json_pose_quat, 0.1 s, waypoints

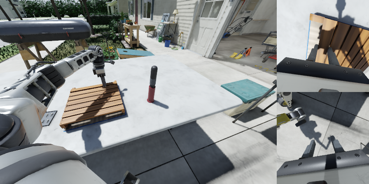R 340 -311 127, 0 0 -100, 97 -23 0, 52. L 480 503 64, -9 -9 -99, -68 -72 13, 32. Base. Head 28 40. Camera 115 40 440, 68 36 -64, 47 -88 0
{"right": {"position": [0.340, -0.311, 0.127], "rotation": [0.001, 0.784, 0.620, 0.001], "gripper": 0.052}, "left": {"position": [0.480, 0.503, 0.064], "rotation": [0.059, 0.928, -0.366, -0.024], "gripper": 0.032}, "base": [0.000, 0.000, 0.000], "head": [0.489, 0.700]}

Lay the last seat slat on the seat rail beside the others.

{"right": {"position": [0.340, -0.311, 0.128]}, "left": {"rotation": [0.056, 0.928, -0.367, -0.023], "gripper": 0.046}, "head": [0.470, 0.700]}
